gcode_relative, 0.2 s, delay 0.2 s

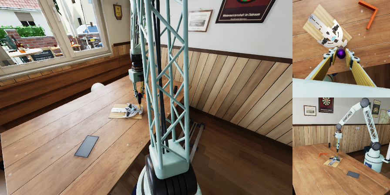R 465 -405 955, 0 -1 -100, -40 -92 1, 34. Base. Head -56 37. Camera 28 138 1456, 45 -67 -60, -83 -56 0

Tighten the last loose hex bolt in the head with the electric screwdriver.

G91 G1 X0.0 Y0.0 Z0.0 A0.0 B0.0 C0.0 S0.0
